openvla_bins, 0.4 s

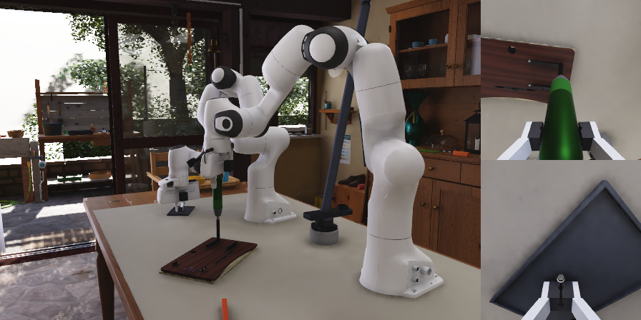R -276 220 1867, 1 99 13, 80 -8 59, 2. L -79 79 1394, -1 99 14, 33 -13 94, 33. Camera 487, -1 -99 -14

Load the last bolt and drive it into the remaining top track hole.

128 115 126 128 128 128 1 128 128 128 128 128 128 0
